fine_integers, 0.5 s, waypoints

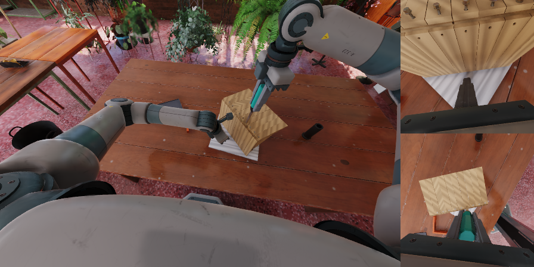R 506 -141 289, 1 0 -100, -96 -26 -1, 28. L 512 -73 22, 30 -42 -86, -81 -59 0, 0. Base. Camera 121 11 658, 52 8 -85, 15 -99 0
50643,-14114,28947,-24951,19053,-84,2753,51180,-7298,2218,25044,-12794,6892,0,0,0,0

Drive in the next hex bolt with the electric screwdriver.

50752,-14127,28279,-24958,19055,-35,0,51154,-7246,1142,25141,-12817,6713,1,-6,13,4
